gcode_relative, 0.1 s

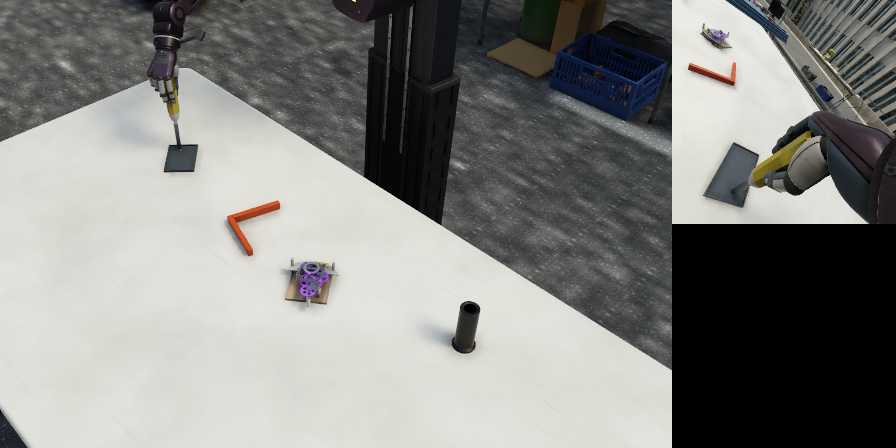R 501 -218 170, 4 8 -100, 71 70 8, 21, tips 13 14 104, 20 46 105, 6 49 105, -8 36 47, -18 35 43. Base. Camera 1107 1311 1164, -44 -60 -66, -81 59 1

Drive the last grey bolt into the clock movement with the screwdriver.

G91 G1 X-0.5 Y1.5 Z0.0 A0.0 B0.0 C0.0 S6.8
